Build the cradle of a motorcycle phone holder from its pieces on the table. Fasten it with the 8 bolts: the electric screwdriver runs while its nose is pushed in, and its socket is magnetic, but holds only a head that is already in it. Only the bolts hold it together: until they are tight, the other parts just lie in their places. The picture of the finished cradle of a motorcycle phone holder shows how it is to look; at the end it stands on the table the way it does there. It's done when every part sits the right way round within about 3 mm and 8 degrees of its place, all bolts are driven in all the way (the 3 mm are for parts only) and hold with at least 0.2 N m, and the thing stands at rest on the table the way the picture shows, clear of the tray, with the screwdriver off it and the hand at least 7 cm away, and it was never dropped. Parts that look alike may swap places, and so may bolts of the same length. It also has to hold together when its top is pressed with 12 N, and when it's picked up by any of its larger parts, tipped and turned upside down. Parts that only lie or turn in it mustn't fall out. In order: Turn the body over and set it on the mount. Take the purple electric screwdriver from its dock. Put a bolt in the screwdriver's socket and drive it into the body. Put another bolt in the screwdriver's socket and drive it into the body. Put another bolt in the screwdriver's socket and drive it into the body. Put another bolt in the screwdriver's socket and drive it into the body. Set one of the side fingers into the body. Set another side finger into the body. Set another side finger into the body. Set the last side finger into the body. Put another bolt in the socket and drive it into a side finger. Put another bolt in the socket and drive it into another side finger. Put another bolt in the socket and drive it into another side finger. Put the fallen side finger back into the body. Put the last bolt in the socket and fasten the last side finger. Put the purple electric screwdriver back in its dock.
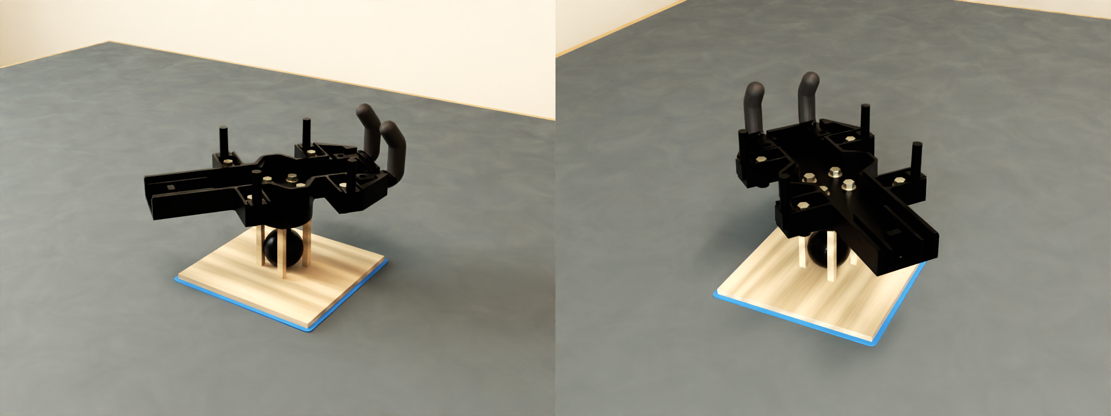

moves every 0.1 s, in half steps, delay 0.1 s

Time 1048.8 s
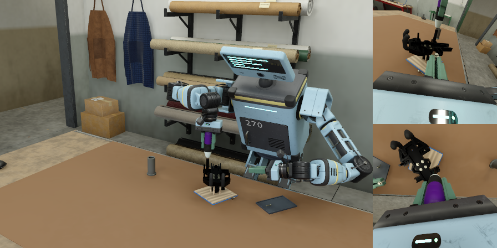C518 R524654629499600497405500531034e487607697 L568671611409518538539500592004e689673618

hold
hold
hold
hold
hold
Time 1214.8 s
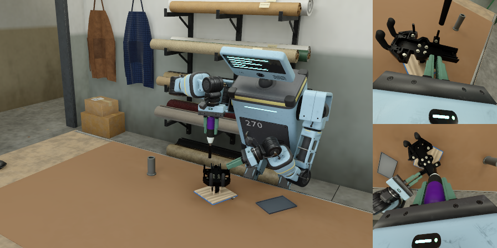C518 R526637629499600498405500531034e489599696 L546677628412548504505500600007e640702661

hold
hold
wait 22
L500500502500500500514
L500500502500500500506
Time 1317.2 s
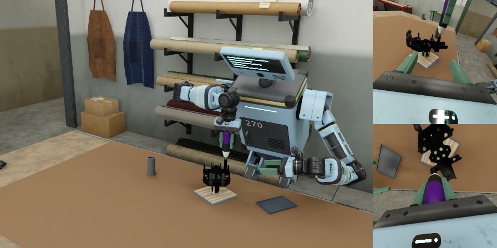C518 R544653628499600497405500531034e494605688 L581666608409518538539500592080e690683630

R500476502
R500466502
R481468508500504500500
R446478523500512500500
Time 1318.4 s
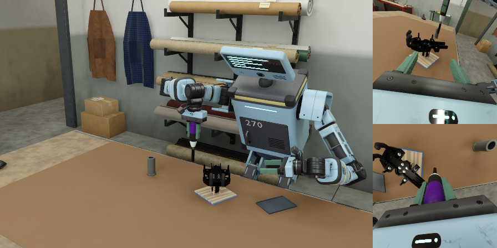C518 R505648646500600498417501555034e477605715 L581666608409518538539500592080e690683630

R404500547500520502500
R408500546500520500500e484506563
R407502544500520500500
R407500542500520502500
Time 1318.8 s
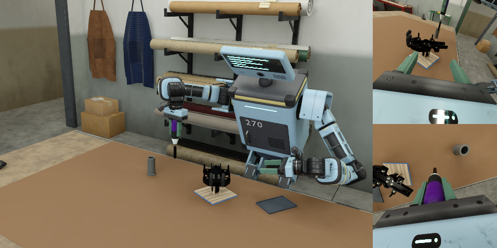C518 R484648656499600498426501567034e472608730 L581666608409518538539500592080e690683630

R407502540500520500500
R408500538500518500500
R420500535500516500500
R441500528500512502500
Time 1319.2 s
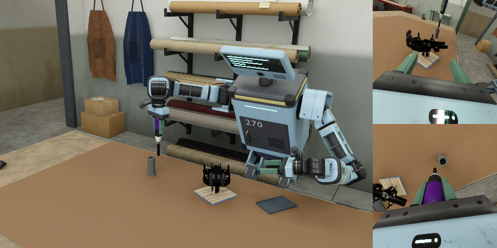C518 R463649664499600498436501577034e470610740 L581666608409518538539500592080e690683630

R465498516500508502500
R487498507
hold
hold
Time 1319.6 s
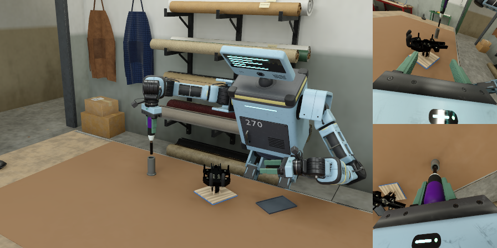C518 R457649667498600498440500580034e470611743 L581666608409518538539500592080e690683630

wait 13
R500498500
R500510500
R500528500e499504504
R499546502 Le503502493
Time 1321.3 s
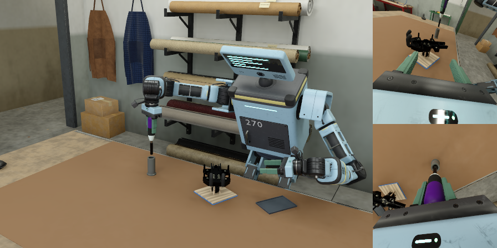C518 R457650667498600498440500580034e470612743 L581666608409518538539500592080e690683630

R499556502e498516509
R499564504
R500558502
R501560504
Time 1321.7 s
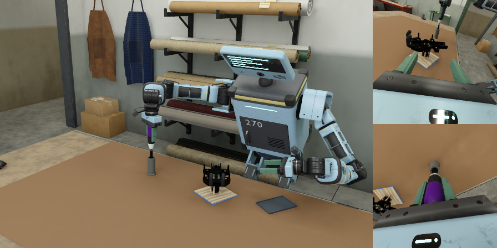C518 R457662668498600498440500580034e469615744 L581666608409518538539500592080e690682630

R498542500
R500530500
R500522500
R500516500
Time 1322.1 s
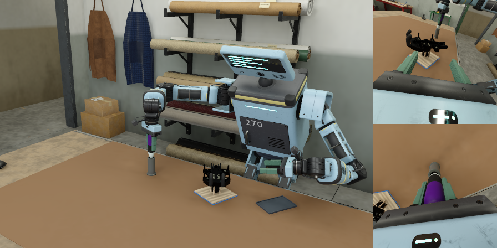C518 R457673668498600498440500580034e469619745 L581666608409518538539500592080e690682630

R500508500
R500504502
hold
hold
hold
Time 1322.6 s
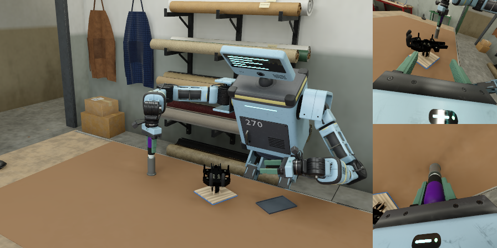C518 R456675667498600498440501580034e469620745 L581666608409518538539500592080e690682630

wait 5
R503502503502500500528
R503504503
R500502502
hold
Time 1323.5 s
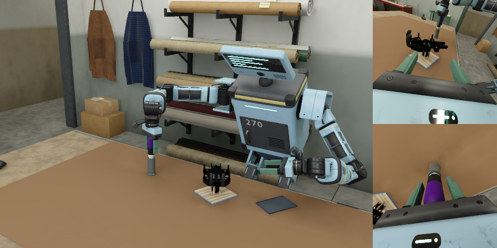C518 R457675668498600498440500580062e469620745 L581666608409518538539500592080e690682630

hold
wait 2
R500486498
R500462498
R500436498
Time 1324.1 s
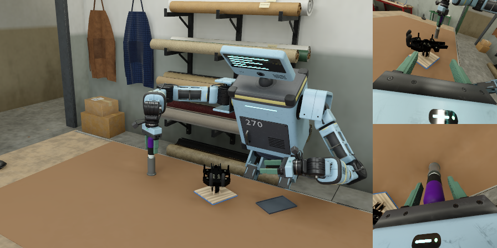C518 R457674668498600499440500580062e469619745 L581666608409518538539500592080e690682630

R500418500
R500410502e503464497
R501410506 Le499506496
R511420520e505470511
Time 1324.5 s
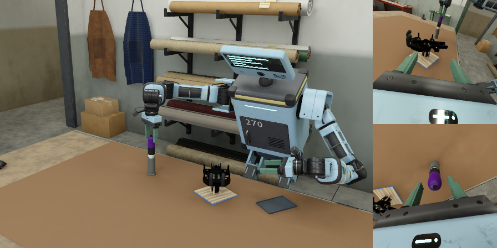C518 R457658668498600499440500580062e470614744 L581666608409518538539500592080e690681630

R524434542
R529442547
R526468541
R516484523
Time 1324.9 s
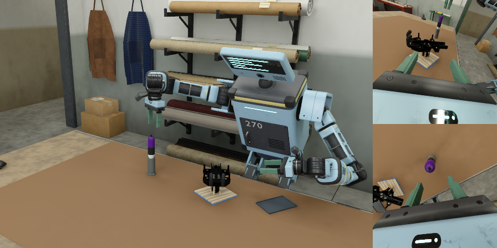C518 R461642675498600498440500580062e470609750 L582666608409518538539500592080e690683629

R508494508
hold
R500502500
hold
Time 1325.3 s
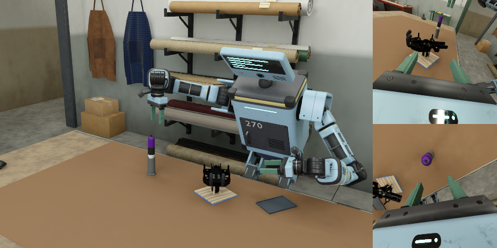C518 R463640678498600499440500580062e470609752 L581666608409518538539500592080e690683629

hold
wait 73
L502494501
L512476506500494500500
L521456512500490500500
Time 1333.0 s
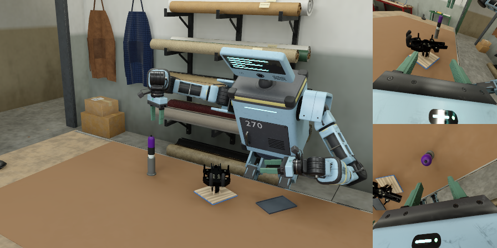C518 R463640678498600499440500580062e470609752 L582665608409518538538500592080e691683629

L528444516500486500500
L531438518500484500500
L533436519500484500500
L535438519500484500500
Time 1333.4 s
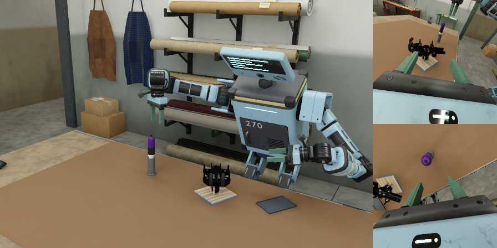C518 R463640678498600499440500580062e470609752 L588653612406519527528500596080e699678630

L530448516500488500500
L521460512500492500500
L510478506
L502494501500498502500
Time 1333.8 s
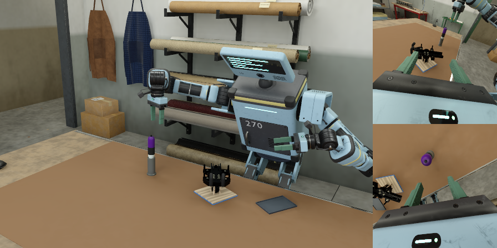C518 R463640678498600499440500580062e470609752 L594642615404519519520500598080e708671630

hold
L500500500500500500500
L500500500
hold
